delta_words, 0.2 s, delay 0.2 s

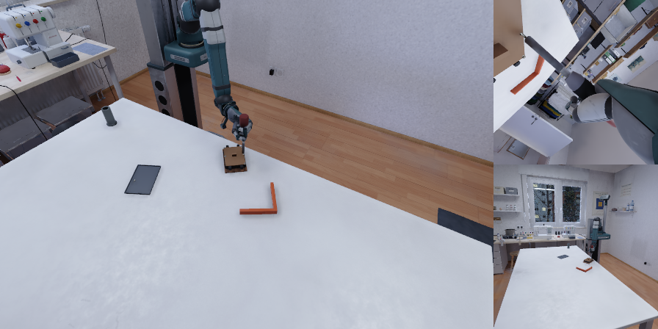R -22 612 746, -22 0 -97, 97 -6 -22, 0, tips 35 65 102, 21 40 65, 5 40 64. Base. Camera 780, 1 71 70, 100 -2 0

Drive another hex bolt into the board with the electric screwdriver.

R right 2 near 1 tipaway 0t500501500i501509494m500506495 B500500500
